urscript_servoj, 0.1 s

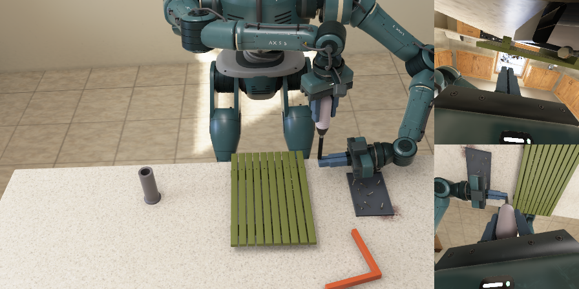R joints 105 -13 -92 65 105 -92 54, 419 150 237, 0 0 -100, 40 -92 0, 34. L joints 25 54 -47 88 148 -63 75, 418 160 67, 3 -99 -11, 100 3 0, 2. Torso joints 339. Base. Camera 1299 -4 986, -72 -9 -69, -5 100 -8
servoj([1.8299, -0.2245, -1.5977, 1.1349, 1.8366, -1.5993, 0.9472]) # right
rq_move(177) # right
servoj([0.4366, 0.9369, -0.8288, 1.5274, 2.5781, -1.0966, 1.3166]) # left
rq_move(251) # left
set_torso([0.339])
set_base([0.000, 0.000, 0.0000])

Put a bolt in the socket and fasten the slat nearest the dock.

servoj([1.8317, -0.2270, -1.5987, 1.1337, 1.8355, -1.6034, 0.9479]) # right
rq_move(254) # right
servoj([0.4359, 0.9350, -0.8289, 1.5251, 2.5777, -1.0976, 1.3147]) # left
rq_move(216) # left
